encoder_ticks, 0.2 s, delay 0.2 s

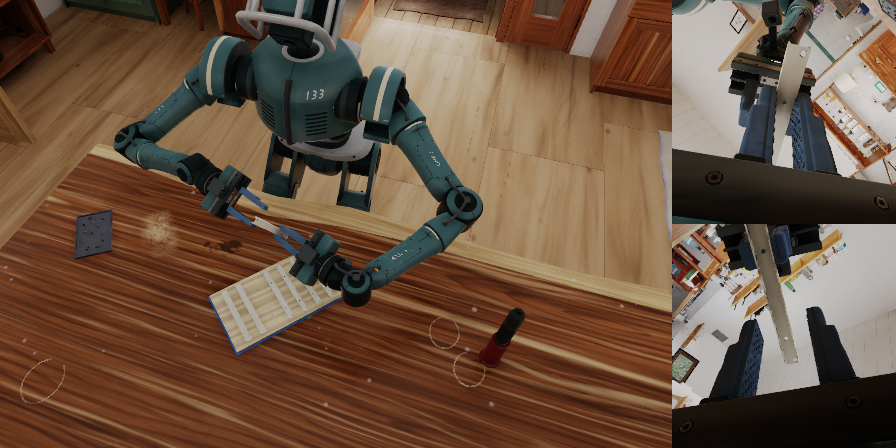R joints 51 42 -57 126 -122 20 -139, 428 35 267, 37 93 0, -81 32 49, 34. L joints 69 48 -75 86 -14 76 118, 432 94 225, -38 -93 -1, 80 -32 -50, 13. Torso joints 301. Base. Camera 978 407 1072, -57 -20 -80, -32 95 -1
2634,2527,1401,3481,663,2277,463,34,2830,2599,1197,3031,1894,2911,3395,13,301,0,0,2048

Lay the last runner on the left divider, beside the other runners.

2634,2527,1401,3481,662,2278,463,34,2829,2598,1199,3040,1892,2899,3394,7,301,0,0,2048
